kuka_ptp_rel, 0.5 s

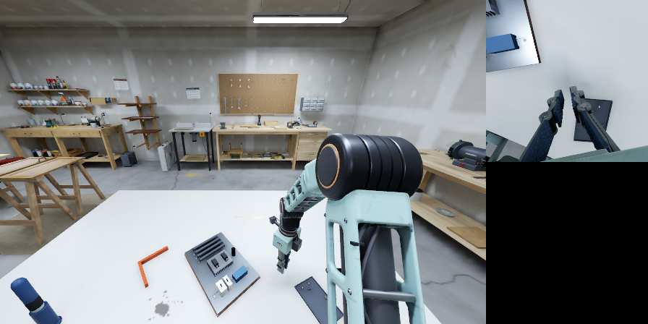R joints 9 26 6 116 -3 39 -45, 459 -24 97, 0 1 -100, 70 -71 -1, 16. Torso joints 307. Base. Camera 13 135 721, 93 0 -37, 0 -100 0

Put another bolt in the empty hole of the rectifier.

PTP_REL {A1 -0.31, A2 -1.00, A3 -5.19, A4 1.63, A5 3.50, A6 -0.59, A7 13.44}
